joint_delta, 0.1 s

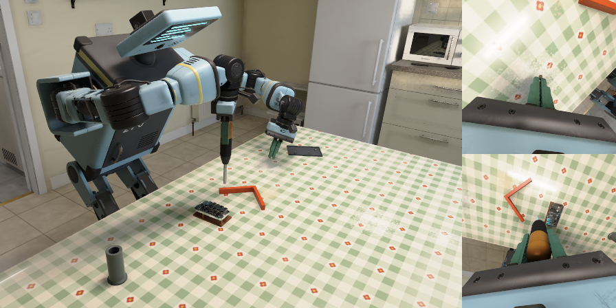R joints 133 14 -82 89 -78 101 47, 492 -19 1007, 0 0 -100, 50 -87 0, 34. L joints 101 67 -77 102 -78 83 -21, 465 331 817, -14 -33 -94, -77 -55 31, 2. Torso joints 351. Base. Camera 1109 -865 1429, -52 74 -41, 81 59 3

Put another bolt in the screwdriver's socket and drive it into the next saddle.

R501500501500501501500466 L469475520516526438462499 B500500500
